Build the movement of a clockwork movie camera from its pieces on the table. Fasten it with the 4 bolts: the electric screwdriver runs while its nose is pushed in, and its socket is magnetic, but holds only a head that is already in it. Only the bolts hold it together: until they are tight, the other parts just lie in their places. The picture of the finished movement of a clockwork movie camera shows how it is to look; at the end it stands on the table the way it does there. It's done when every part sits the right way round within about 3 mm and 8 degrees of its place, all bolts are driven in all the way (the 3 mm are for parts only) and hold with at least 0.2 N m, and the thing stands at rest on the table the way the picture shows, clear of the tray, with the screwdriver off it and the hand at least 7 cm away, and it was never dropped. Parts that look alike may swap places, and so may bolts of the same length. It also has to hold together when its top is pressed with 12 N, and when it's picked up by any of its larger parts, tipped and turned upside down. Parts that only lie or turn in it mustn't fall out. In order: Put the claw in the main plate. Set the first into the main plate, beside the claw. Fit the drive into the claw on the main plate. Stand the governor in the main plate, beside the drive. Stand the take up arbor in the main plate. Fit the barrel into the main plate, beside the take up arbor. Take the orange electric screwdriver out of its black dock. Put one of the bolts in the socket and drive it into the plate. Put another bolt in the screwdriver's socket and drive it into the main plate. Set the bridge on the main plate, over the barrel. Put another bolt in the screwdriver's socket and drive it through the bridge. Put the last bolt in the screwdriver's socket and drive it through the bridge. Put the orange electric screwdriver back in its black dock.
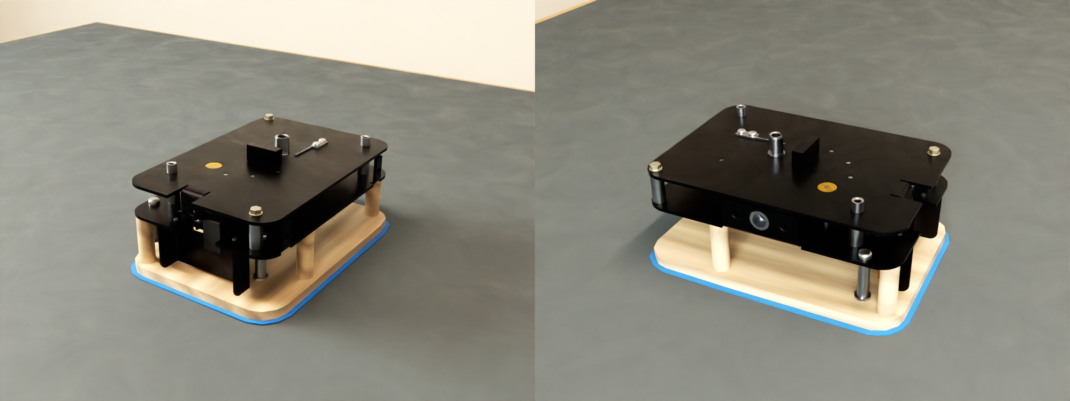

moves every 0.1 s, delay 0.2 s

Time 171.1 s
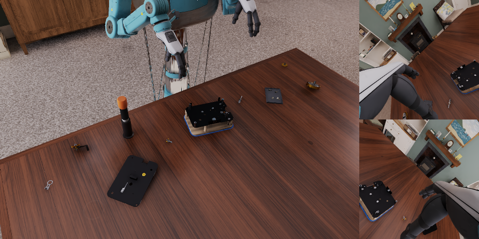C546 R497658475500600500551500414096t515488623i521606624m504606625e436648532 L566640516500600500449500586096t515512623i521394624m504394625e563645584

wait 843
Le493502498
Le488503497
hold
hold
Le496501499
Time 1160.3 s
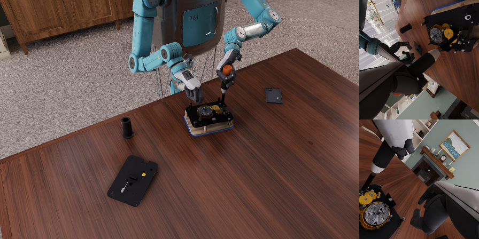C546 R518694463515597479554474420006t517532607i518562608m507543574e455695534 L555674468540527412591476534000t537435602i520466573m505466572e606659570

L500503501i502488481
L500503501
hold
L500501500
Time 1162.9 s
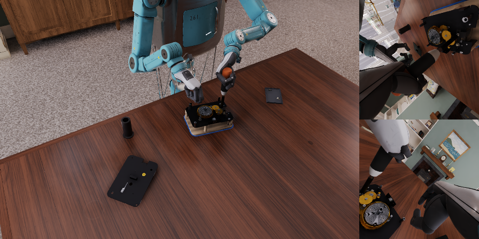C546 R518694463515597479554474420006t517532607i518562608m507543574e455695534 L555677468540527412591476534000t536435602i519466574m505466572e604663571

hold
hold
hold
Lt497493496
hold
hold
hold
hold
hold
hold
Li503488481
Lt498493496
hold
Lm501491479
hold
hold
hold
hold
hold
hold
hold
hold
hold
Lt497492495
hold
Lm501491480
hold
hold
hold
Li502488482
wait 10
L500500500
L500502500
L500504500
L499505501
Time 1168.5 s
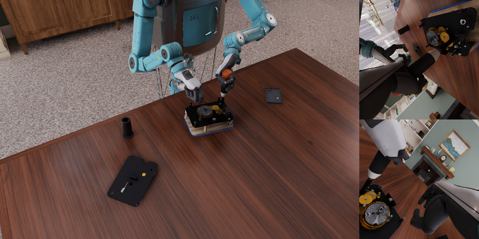C546 R518694464515597479554474420006t517532607i518562608m507543574e455695534 L555679468539528412591476533000t537435602i519466573m505466572e604664571

L500505500
hold
L500505501
L501505501t497493496
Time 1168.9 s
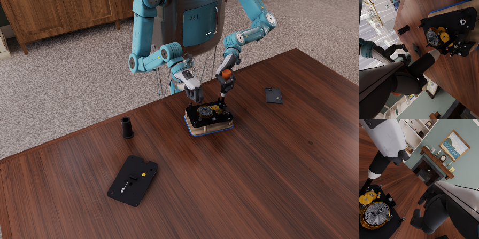C546 R518694464515597479554474420006t517532607i518562608m507543574e455695534 L555680468539528412591476533000t537434601i519466573m505466572e604664571

hold
hold
L500505500
Li503488482
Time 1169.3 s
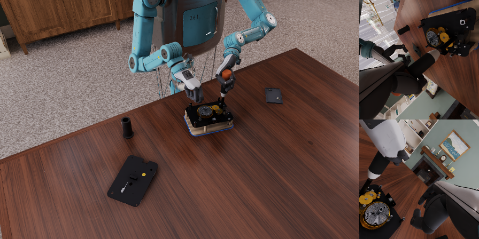C546 R518694464515597479554474420006t517532607i518562608m507543574e455695534 L555680468539528412591476533000t536434601i519466573m505466572e604664572

hold
L500505501t497493497
hold
hold
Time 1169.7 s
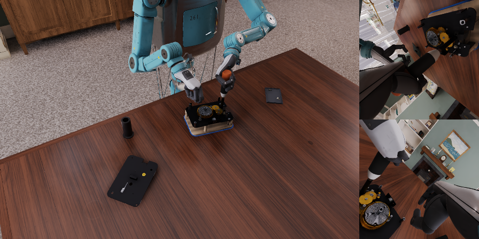C546 R518694464515597479554474420006t517532607i518562608m507543574e455695534 L555680468539528412591476533000t537435602i519466573m505466572e604664571

L501505500
hold
hold
L500505501
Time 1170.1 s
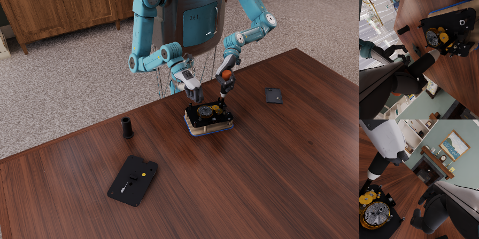C546 R518694464515597479554474420006t517532607i518562608m507543574e455695534 L555680468539528412591476533000t537435603i519466574m505466572e604665572

Lt497492495
L499505500
hold
hold
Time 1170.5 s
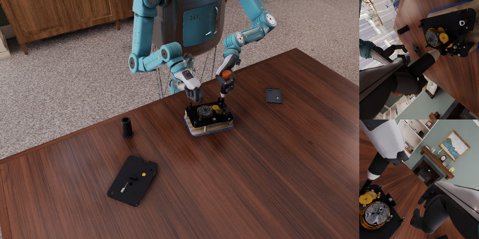C546 R518694464515597479554474420006t517532607i518562608m507543574e455695534 L555680468540528413591476534000t537435603i519466574m505466572e603665572

Lt497492494
Le496510505
hold
L500504501
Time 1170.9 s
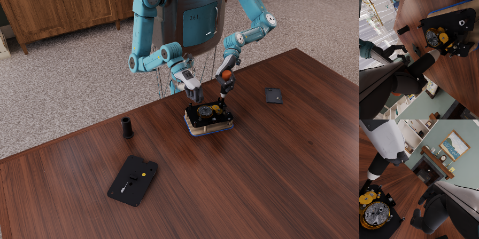C546 R518694464515597479554474420006t517532607i518562608m507543574e455695534 L555680468539528412591476533000t537435602i519466573m505466572e603666572

L500501501
L500499501t497493496
L500497501
L500494500
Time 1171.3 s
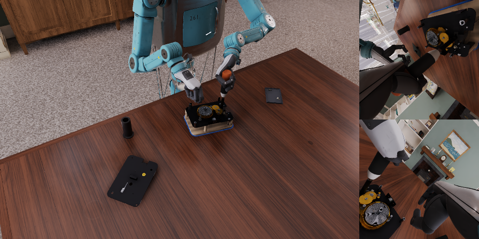C546 R518694463515597479554474420006t517532607i518562608m507543574e455695533 L555680468539528412591476533000t537434601i519466574m505466572e603666572

L499488500
L499482501
L500484501
L501487500
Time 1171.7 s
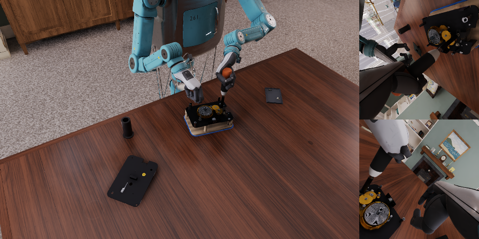C546 R518694463515597479554474420006t517532607i518562608m507543574e455695533 L555675468539527412591476534000t537435601i520466574m506466572e603664571

hold
hold
hold
hold
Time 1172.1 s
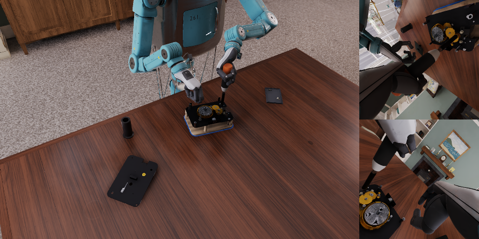C546 R518694463515597479554474420006t517532607i518562608m507543574e455695533 L555672468540527412591476534000t537435602i520466574m505466572e604663570

hold
Lt497494497
hold
hold
hold
Lt497493496i502488481
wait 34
Li503488482
hold
hold
hold
Lt497493495
hold
hold
hold
hold
hold
Lt497493497m500491479
hold
hold
Lt497493496
Li502488482
hold
hold
hold
Lm501491480
hold
hold
hold
hold
hold
hold
Lt497492495
hold
hold
hold
hold
hold
hold
Lm501491480
hold
hold
hold
hold
hold
hold
hold
hold
hold
hold
hold
hold
hold
Lm502491480
hold
hold
Lt497492494
hold
Li503488481
Lm501491479
Lt497493496
hold
hold
hold
hold
Li502488481m500491480
hold
Lt497494496
hold
Lt497494497
hold
hold
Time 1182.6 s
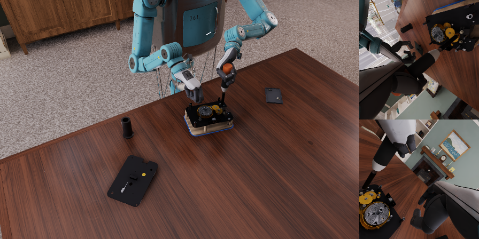C546 R518694463515597479554474420006t517532607i518562608m507543574e455695533 L555672468540527412591476534000t537435602i520466573m506466572e604663570

hold
hold
hold
hold
hold
hold
hold
hold
Lm501491480
hold
Lt497493496
Li502488482
hold
hold
hold
hold
hold
hold
hold
hold
hold
hold
hold
hold
hold
Li503488482
hold
hold
hold
hold
hold
hold
hold
hold
hold
Lm502491480
hold
hold
hold
hold
Lm501491479
hold
hold
hold
hold
Li502488482m500491479
Lt497492496
hold
hold
hold
hold
hold
Lt497492495m501491480
hold
hold
hold
hold
hold
Lt497492494
hold
hold
hold
Lt497493496
hold
hold
hold
hold
hold
hold
hold
hold
hold
Lt497494497
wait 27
Lm502491480
hold
hold
hold
hold
R500500499t500497500i499503500 L500498500m501491480
R499501494501497501500t500491501i499509500 L499493500
R497503488502494501500t500490500i499511500 L499487500t496493496
R495505482504490502500t499491501 L499481500
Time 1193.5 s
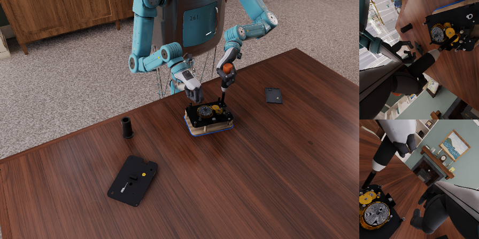C546 R518694462515597480556475421010t517529607i517565608m507543574e455694532 L555671468540527412591476534000t537435602i519466573m506466572e604662570

R494505477505488503500t499495500 L499479501
R494505473506486503500t500498499 L500483500i503488481
R494506472506486503500t500499499 L500489500
R494506471505486503500t500500499 L500494500m500491479
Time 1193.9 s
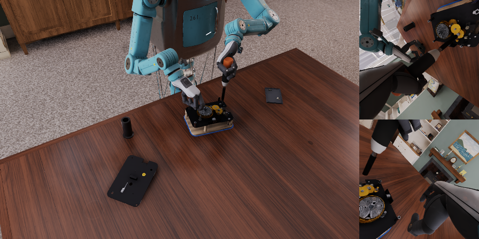C546 R515696453513599489570483430023t517520607i517573608m507543574e451689521 L555664468540527412591476534000t536435602i519466573m506466572e605658568

R493506472505485503500
R493506472505485503500
R494506472505486503500
R494506474505487503500
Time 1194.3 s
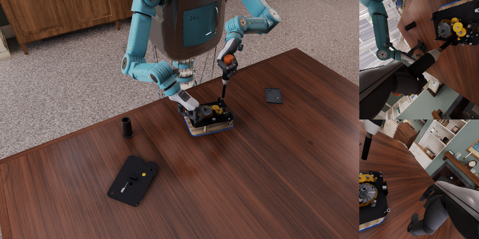C546 R512699441509600500584492447023t517520606i517573608m507543574e452680507 L555662468540527412591476534000t536435602i520466573m505466572e605657568

R495506477505488503500
R496504483504492503500
R497502490502495502500 Lt497494495m501491480
R498501496
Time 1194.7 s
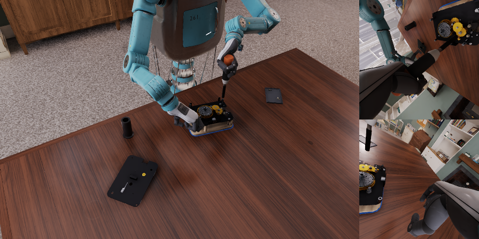C546 R510702432504599509592500462023t517521606i517573608m507543574e457670497 L555662468540527412591476534000t536435602i520466573m505466572e605658568

hold
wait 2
Lt498494497
Li502488482
Lt498494498
